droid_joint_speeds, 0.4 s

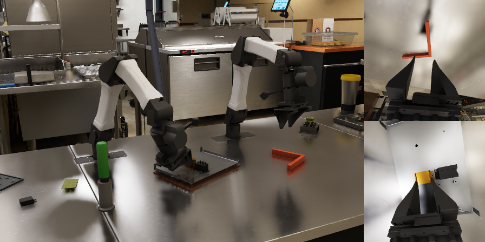R joints 22 23 105 51 60 91, 341 -53 802, -19 46 -87, 93 36 0, 33. L joints -8 9 92 69 89 0, 370 342 888, 17 1 -98, -13 99 -1, 43. Camera 1538 -589 1307, -89 38 -26, 40 92 -2

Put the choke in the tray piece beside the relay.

[0.00, 0.00, 0.00, -0.01, -0.01, -0.01, 0.37, 0.00, 0.00, 0.00, 0.00, 0.00, 0.00, 0.43]
